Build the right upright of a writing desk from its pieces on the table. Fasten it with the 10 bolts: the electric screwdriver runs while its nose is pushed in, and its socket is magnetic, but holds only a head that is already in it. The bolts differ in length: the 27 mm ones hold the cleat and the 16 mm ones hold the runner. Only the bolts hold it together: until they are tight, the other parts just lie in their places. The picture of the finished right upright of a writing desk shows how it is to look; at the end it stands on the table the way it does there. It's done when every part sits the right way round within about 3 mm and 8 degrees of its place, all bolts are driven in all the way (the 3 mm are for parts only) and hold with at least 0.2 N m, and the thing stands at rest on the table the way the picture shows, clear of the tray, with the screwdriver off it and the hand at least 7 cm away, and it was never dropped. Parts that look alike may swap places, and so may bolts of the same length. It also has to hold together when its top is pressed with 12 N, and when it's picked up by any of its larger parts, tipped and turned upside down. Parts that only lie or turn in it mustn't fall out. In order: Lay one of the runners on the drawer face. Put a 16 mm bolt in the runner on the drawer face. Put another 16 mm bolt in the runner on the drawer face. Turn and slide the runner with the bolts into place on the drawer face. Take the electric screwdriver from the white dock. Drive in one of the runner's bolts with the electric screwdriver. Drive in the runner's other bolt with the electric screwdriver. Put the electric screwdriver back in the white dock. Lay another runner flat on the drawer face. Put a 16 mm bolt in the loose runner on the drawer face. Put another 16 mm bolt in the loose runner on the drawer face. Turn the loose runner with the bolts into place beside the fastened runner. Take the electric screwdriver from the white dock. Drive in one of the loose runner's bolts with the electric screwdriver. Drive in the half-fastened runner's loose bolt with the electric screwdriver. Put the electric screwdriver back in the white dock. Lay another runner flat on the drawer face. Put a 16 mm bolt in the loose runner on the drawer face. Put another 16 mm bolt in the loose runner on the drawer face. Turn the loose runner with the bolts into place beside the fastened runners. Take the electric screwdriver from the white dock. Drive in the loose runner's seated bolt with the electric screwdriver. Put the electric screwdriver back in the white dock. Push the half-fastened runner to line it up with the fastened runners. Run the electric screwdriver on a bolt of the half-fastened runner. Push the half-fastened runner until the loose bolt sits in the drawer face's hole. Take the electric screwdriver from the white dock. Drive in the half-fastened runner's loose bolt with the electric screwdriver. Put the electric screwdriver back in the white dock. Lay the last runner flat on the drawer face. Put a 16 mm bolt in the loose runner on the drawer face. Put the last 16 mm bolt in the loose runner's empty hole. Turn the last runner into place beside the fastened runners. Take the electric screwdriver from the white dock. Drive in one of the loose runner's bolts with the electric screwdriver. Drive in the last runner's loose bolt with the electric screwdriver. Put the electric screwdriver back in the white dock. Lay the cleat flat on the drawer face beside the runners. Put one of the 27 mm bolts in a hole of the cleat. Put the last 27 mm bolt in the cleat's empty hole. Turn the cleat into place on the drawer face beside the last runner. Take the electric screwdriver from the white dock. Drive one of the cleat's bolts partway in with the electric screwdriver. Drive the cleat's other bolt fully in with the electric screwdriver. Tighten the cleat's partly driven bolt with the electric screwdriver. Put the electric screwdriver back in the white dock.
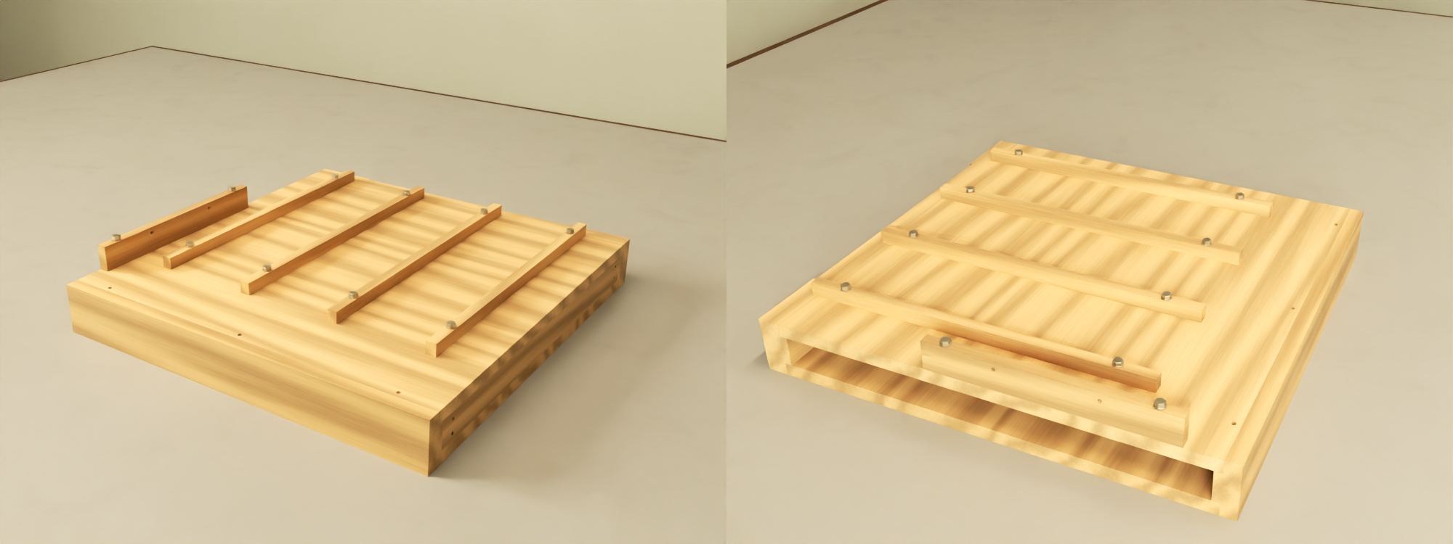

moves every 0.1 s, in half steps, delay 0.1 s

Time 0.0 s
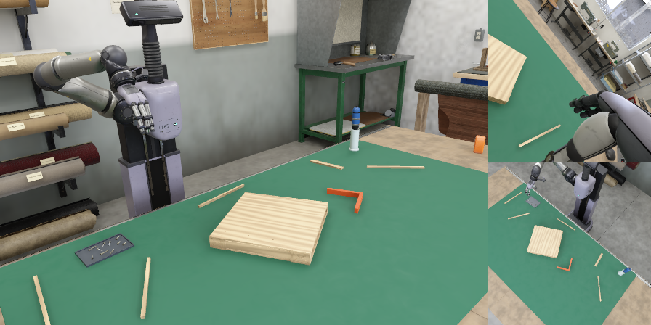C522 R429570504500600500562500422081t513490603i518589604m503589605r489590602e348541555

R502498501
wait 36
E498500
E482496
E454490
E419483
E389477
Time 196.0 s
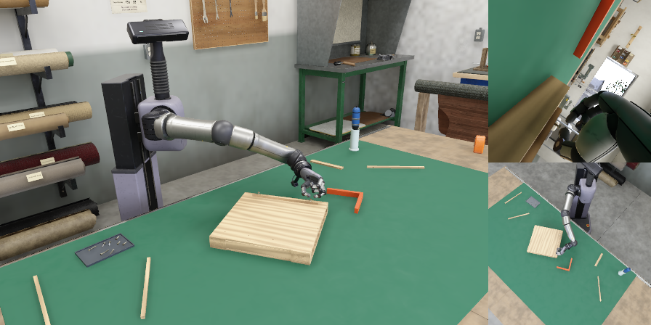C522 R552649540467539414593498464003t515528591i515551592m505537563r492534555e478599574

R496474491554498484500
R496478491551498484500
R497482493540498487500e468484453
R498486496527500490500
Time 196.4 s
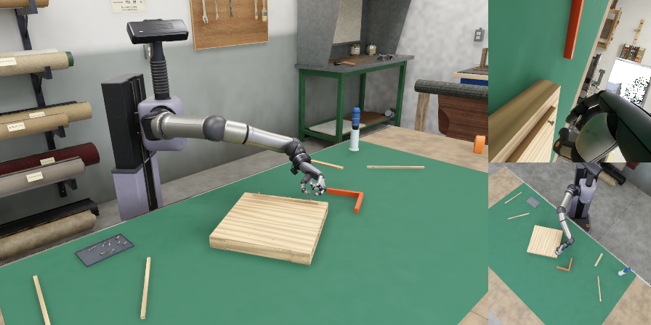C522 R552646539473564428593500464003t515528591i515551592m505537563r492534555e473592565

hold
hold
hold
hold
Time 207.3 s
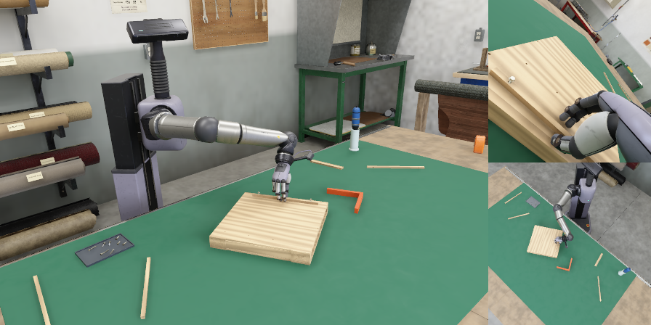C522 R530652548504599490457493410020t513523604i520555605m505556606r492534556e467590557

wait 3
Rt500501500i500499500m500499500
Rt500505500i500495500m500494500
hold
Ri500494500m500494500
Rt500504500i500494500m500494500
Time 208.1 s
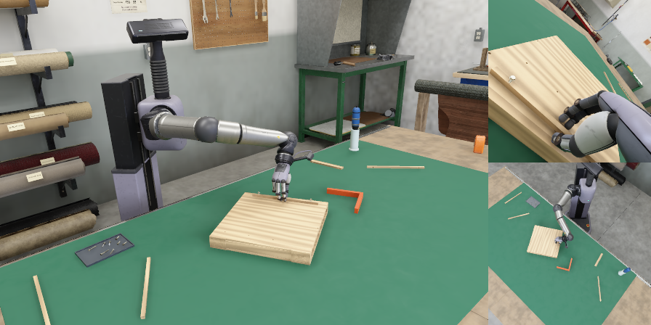C522 R530652549504599490456493410013t513526604i520552606m505551606r492534556e467591557

Rt500504500i500494500m500494500
Rt500504500i500494499m500494499
R499500502t500502499i500498499m500498499
Rt500503498r500500498
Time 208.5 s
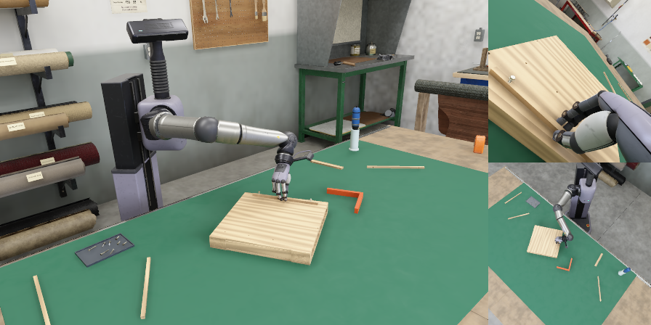C522 R530652548504599490456493410005t513529605i520546606m505546606r492534556e467591557

Rt500503499
Rr500500497
hold
Rr500501498
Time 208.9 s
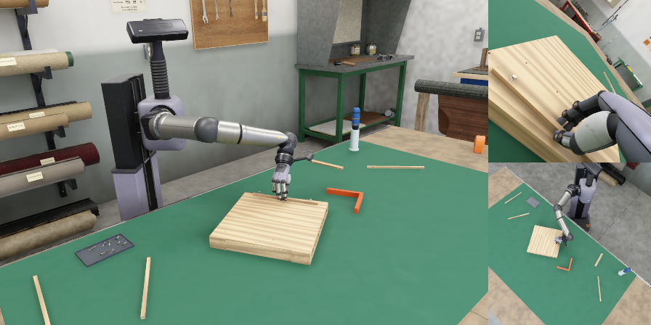C522 R530652548504599490456493410005t513529604i520546605m505546605r492534554e467591557

hold
hold
hold
hold
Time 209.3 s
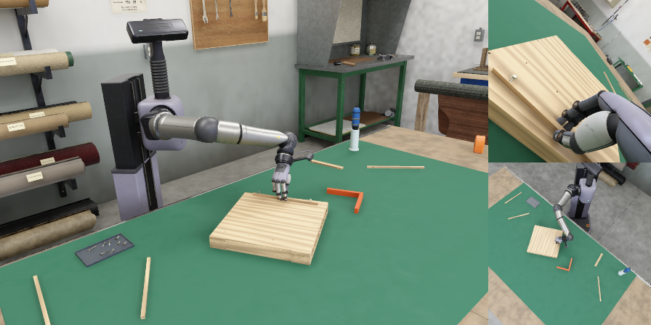C522 R530652548504599490456493410005t513529604i520546605m505547606r492535552e467591557

hold
hold
hold
Rt500503499
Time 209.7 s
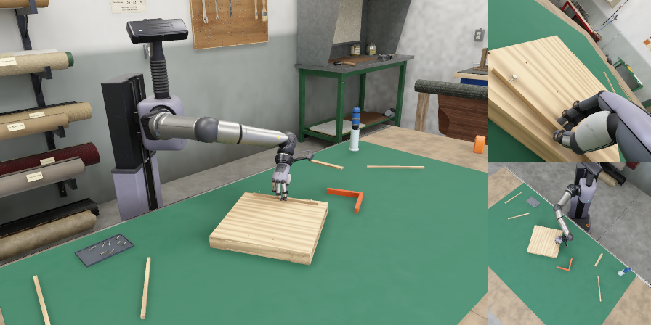C522 R530652548504599490456493410005t513529604i520546605m505547606r492535552e467591557

hold
hold
hold
hold
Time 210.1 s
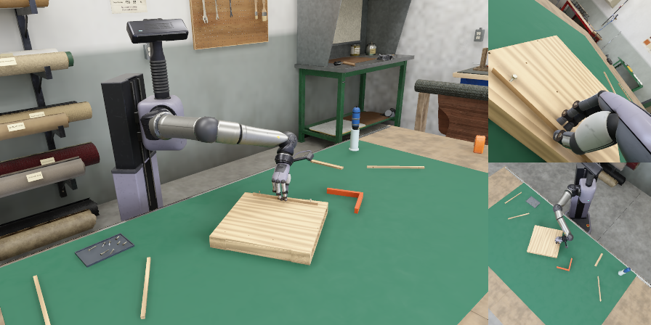C522 R530652548504599490456493410005t513529604i520546605m505547606r492535552e467591557

hold
hold
hold
hold
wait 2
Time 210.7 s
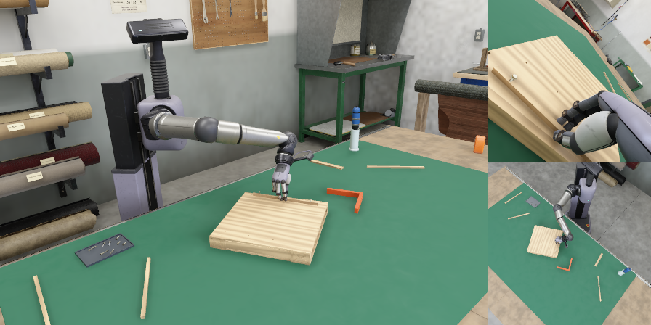C522 R530652548504599490456493410005t513529604i520546605m505547606r492535552e467591557

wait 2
R499494502t501504499m500498499
R498484499500498500500t501505499i499498500m500497499r500500499
R491476495500492500500
R481476489498480499500i499497499
R470482484498468499500
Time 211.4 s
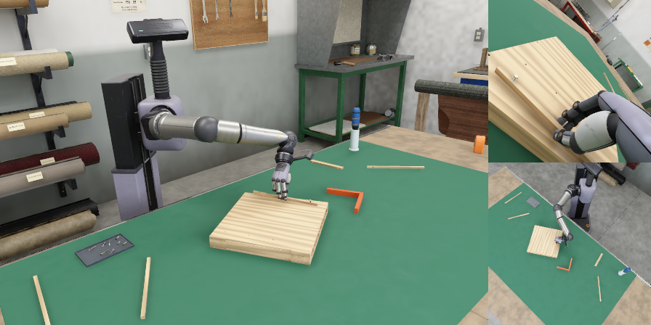C522 R530651548504599490457493410004t514529604i520546606m505546606r492535551e467590557

R463490480500460500500
R461494479500458500500t500504499i500497499m500498499
R461496479500458500500
R461498479500458500500
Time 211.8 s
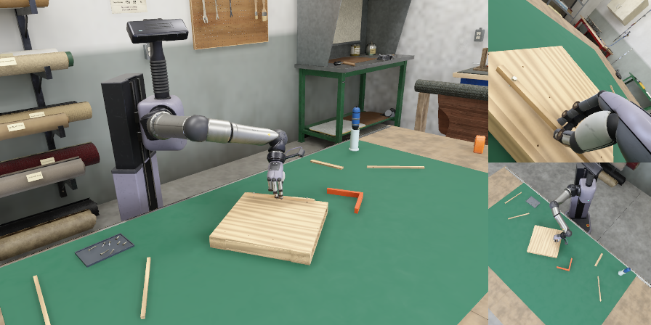C522 R525649545506599491475492403002t514530604i520545605m505545605r492535551e459587549

R462500477500456500500
R461500476500456500500i499498500
R461500476500456500500
R461498476500458500500
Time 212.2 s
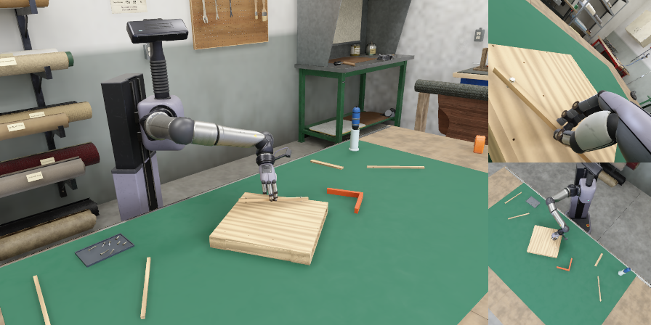C522 R519649541508599492498492400002t514530604i520545605m506545605r492535551e448586542

R461500476500458500500t499504499e413526462
R460500478500458500500
R460500478500456500500
R461498476500456500500
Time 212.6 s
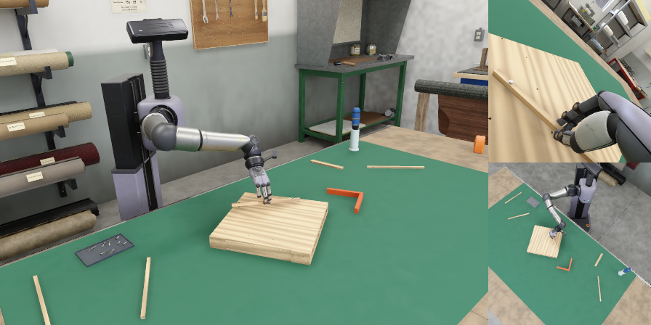C522 R513649537509599494522493403002t513530604i520545606m506545605r492535551e435589536

R461496476500456500500
R461496476500458500500
R461498476498458499500
R461498476498458499500
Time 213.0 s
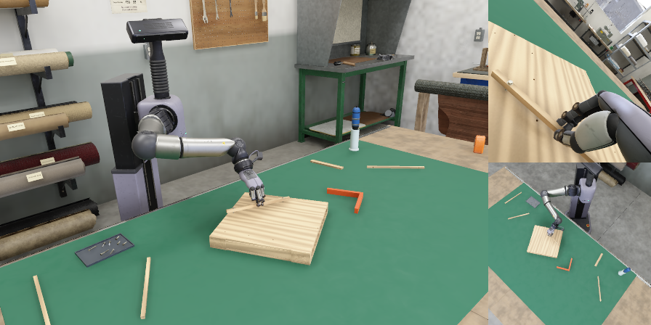C522 R507649533510599497544493411002t513530604i520545606m506545605r492535551e420594532

R462500477498456499500e413552506
R464500478500456500500t501505498
R465500477500456500500
R465498477500456500500
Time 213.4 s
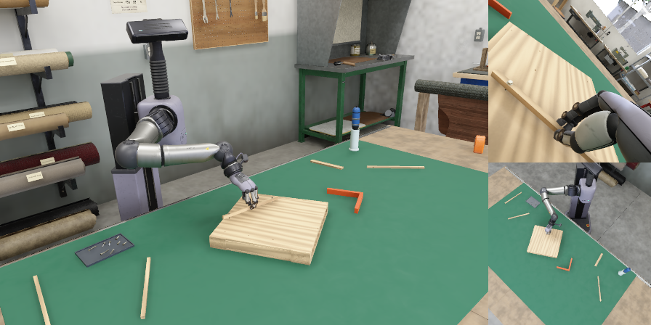C522 R501649530511599499564492423002t513530604i520545606m506545605r492535551e406602533

R462498477500456500500t500504499
R462500477500458500500
R463498476500458500500
R465498477500460500500
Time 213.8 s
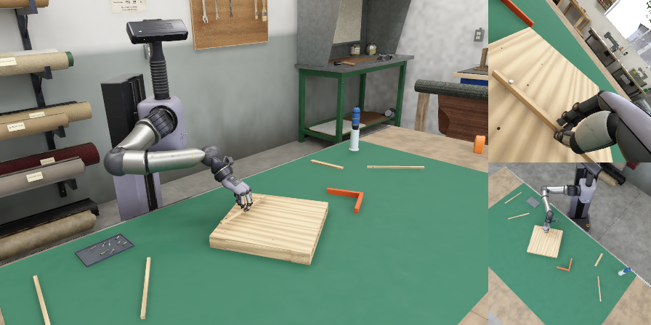C522 R495649526511599502580492441002t513530604i520545606m506545605r492535551e396608535

R467498480500462500500
R476498486498472499500i500498499
R485498491498482499500
Rt500504499i500498499m500498499
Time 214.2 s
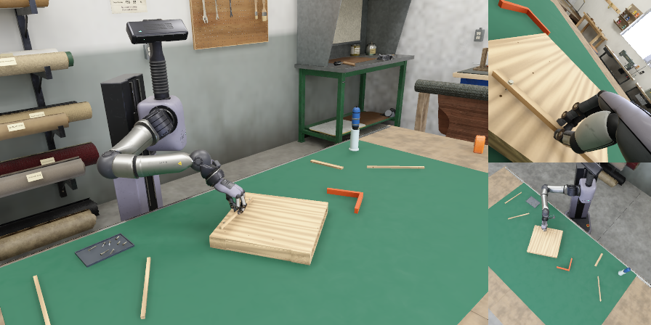C522 R490649523510599504591492458000t513531604i520544606m506545605r492535551e389611538

hold
hold
hold
hold
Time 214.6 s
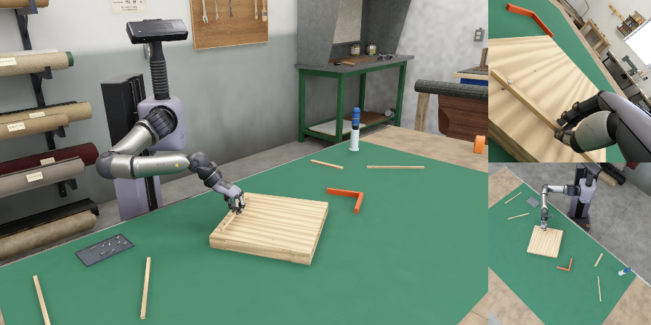C522 R489648522511599504592492462000t513532604i520544605m506544605r492535551e388611538

hold
hold
hold
hold
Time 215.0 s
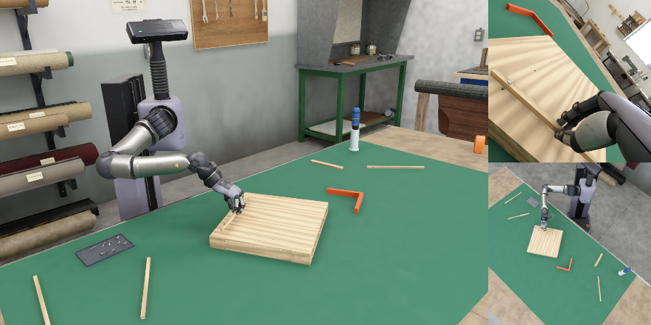C522 R489649522511599504592492462000t513532604i520544605m506544605r492535551e388611538

hold
Rm499497499
hold
hold
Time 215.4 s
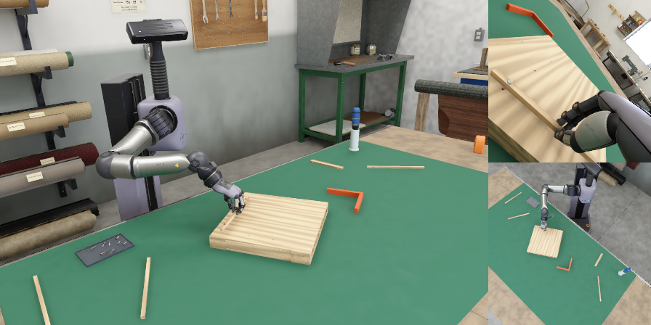C522 R489648522511599504592492462000t513532604i520544605m506544605r492535551e388611538

Rm500498499
hold
hold
hold
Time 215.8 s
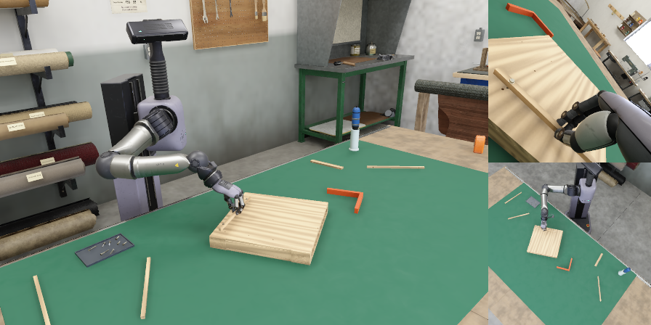C522 R489648522511599504592492462000t513532604i520544605m505544605r492535551e388611538

hold
hold
hold
hold
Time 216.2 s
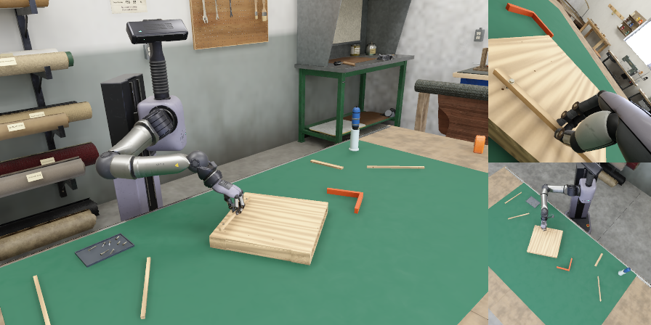C522 R489648522511599504592492462000t513532604i520544605m505544605r492535551e388611538

Ri499498499
hold
hold
Rt501504499
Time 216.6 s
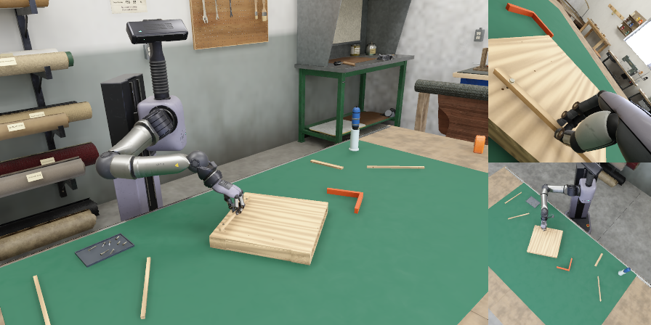C522 R489648522511599504592492462000t513532604i520544605m505544605r492535551e388611538

hold
hold
hold
hold
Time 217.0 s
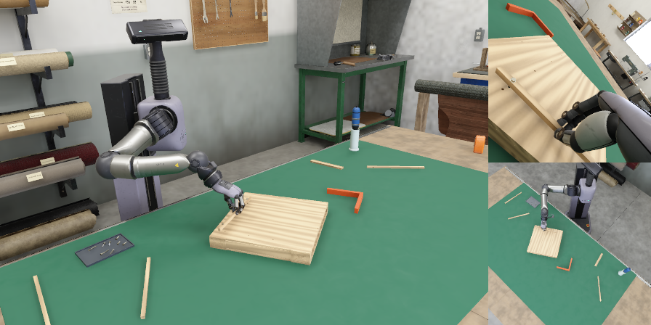C522 R489648522511599504592492462000t513531604i520544605m505544605r492535551e388611538

hold
Rt500504499
hold
hold
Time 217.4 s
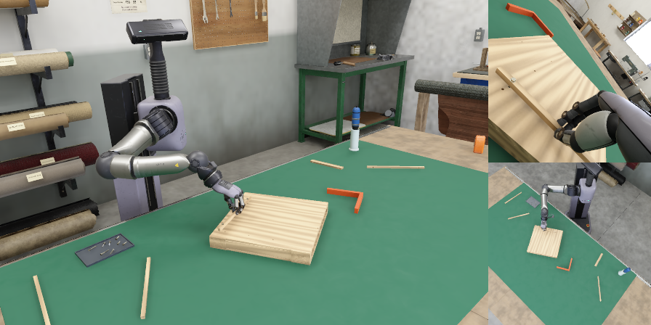C522 R489648522511599504592492462000t513531604i520544605m505544605r492535551e388611538

hold
hold
hold
hold
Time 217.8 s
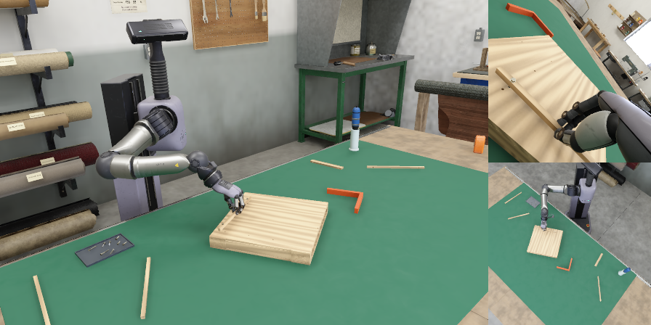C522 R489648522511599504592492462000t513531604i520544605m505544605r492535551e388611538

hold
hold
hold
hold
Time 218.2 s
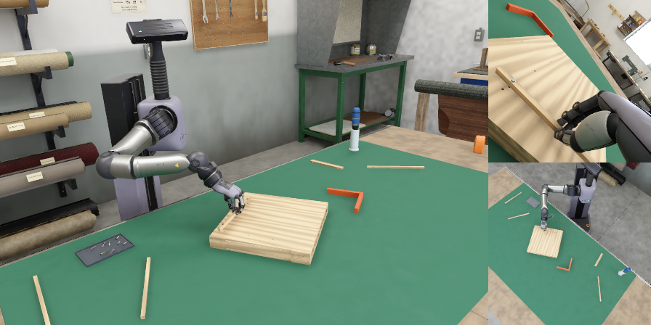C522 R489648522511599504592492462000t513531604i520544605m505544605r492535551e388611538

hold
hold
Ri500499500
hold
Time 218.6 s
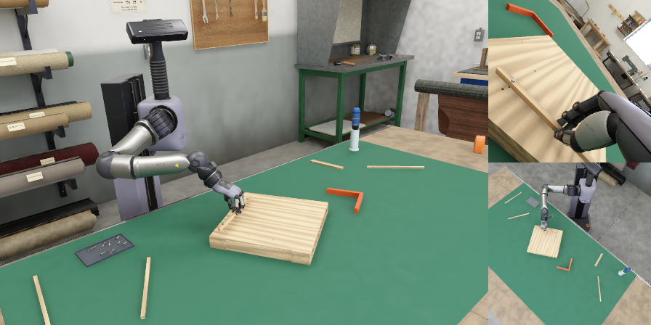C522 R489648522511599504592492462000t513531604i520544605m505544605r492535551e388611538

hold
Rt499503499i499497499
hold
hold
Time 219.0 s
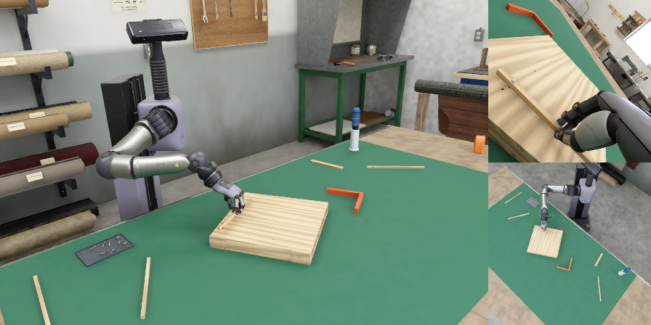C522 R489648522511599504592492462000t513532604i520544605m505544605r492535551e388611538

Rt500504499i500499499
hold
hold
hold
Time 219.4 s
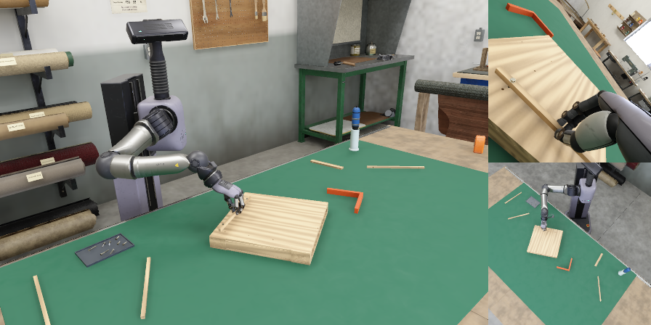C522 R489648522511599504592492462000t513532604i520544605m505544605r492535551e388611538

hold
hold
R501500505500502500500t500503499
R502502508500504500500t500502499
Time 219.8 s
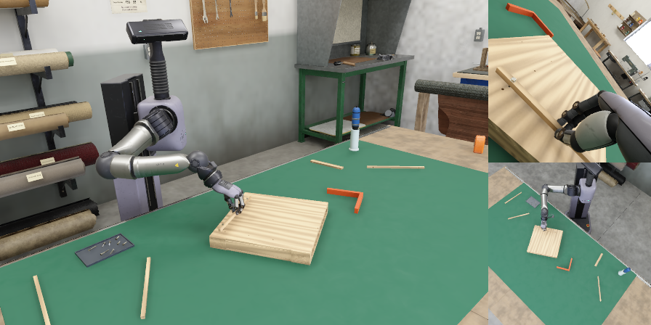C522 R489648522511599504592492462000t513532604i520544605m505544605r492535551e388611538

R501506510500506500500i500499500m500499499r500500501
R502510508500506500500t500502499
R500512507t500502500m500499500
R500512504500504500500t500501500m500499500r500499501
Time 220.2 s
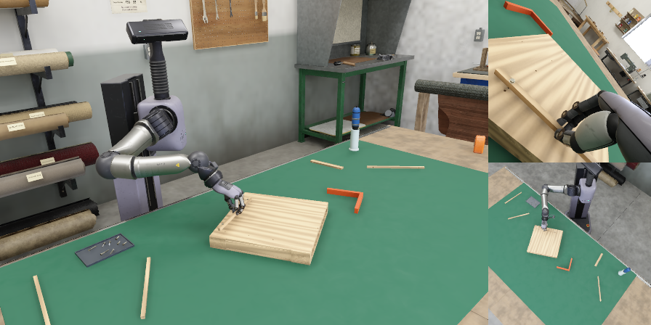C522 R489650523511599504591492459000t513531604i520544605m505544605r492535552e388611538

R501512503
R501512503
R502510501r500500501
hold
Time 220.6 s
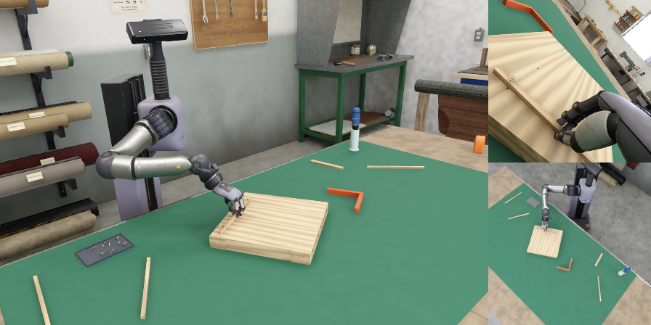C522 R489652523511599504590492458001t513531604i520544605m506544605r492534552e388611538

hold
hold
hold
hold
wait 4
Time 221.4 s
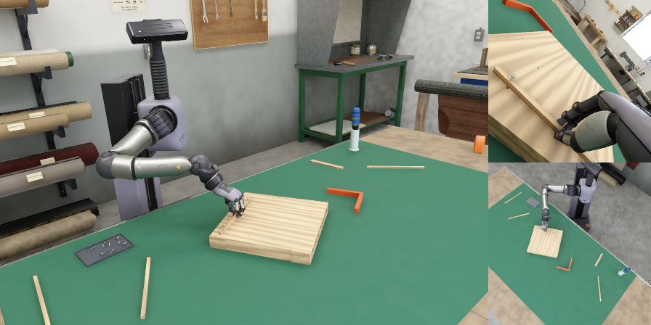C522 R489652523511599504590492458001t513531604i520544605m506544605r492534553e388611538

hold
hold
Rt501501500
hold
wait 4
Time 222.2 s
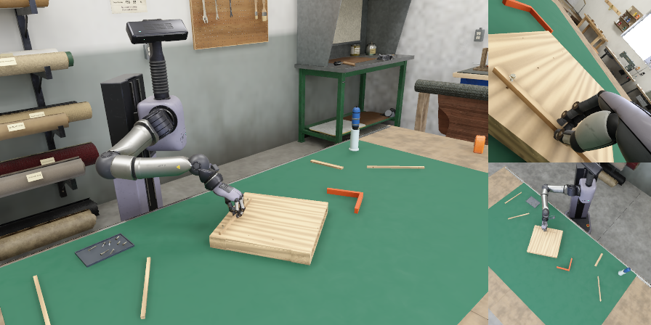C522 R489652523511599504590492458001t513531604i520544605m506544605r492534553e388611538

hold
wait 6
R500502500500494500500
R499500497500488500500
hold
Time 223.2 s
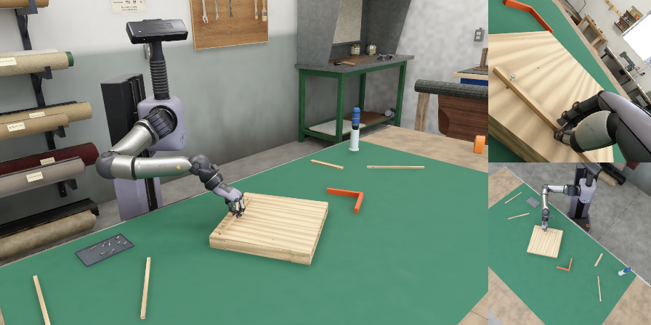C522 R489652523511599504591492458001t513531604i520544605m506544605r492534553e388611538

hold
Rt499501500
Rt499501499
hold
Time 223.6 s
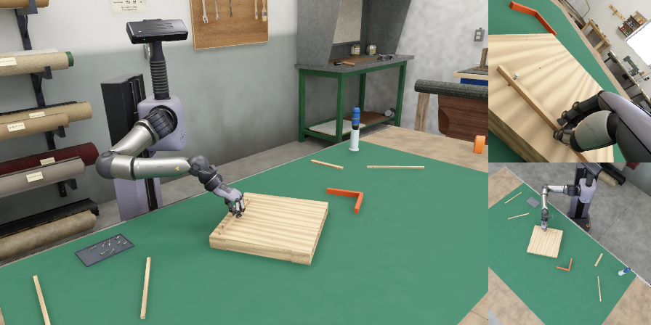C522 R489652523511599505592492462001t514531605i520544605m506544605r492534553e388611538

hold
hold
hold
hold
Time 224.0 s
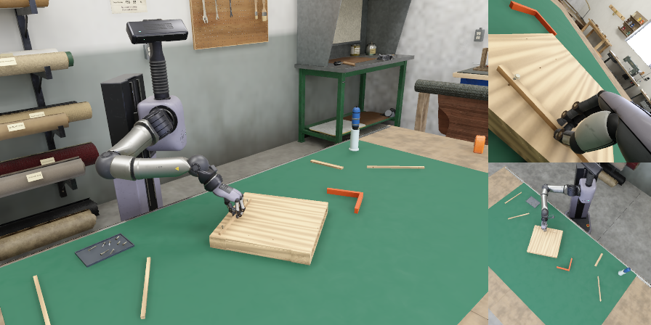C522 R489652523511599505592492462001t513531604i520544605m506544605r492534553e388611538

hold
hold
hold
hold
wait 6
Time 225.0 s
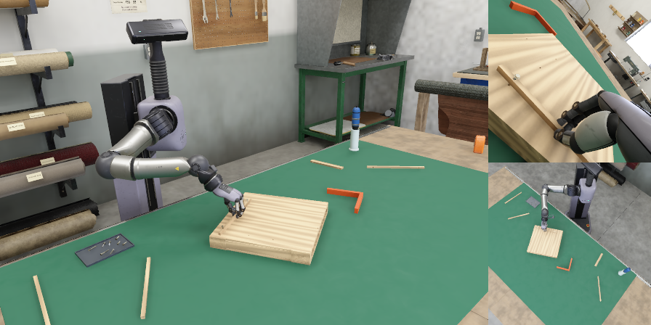C522 R489652523511599505592492463001t513531604i520544605m506544605r492534553e388611538

hold
hold
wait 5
R502500501500494500500
R502500501500486500500
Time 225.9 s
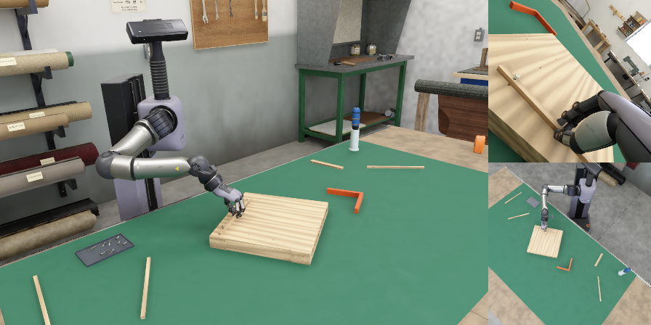C522 R489652523511599505592492463001t513530604i520544605m506544605r492534553e388611538

R502500501500486500500t499501500
R502500501
hold
hold
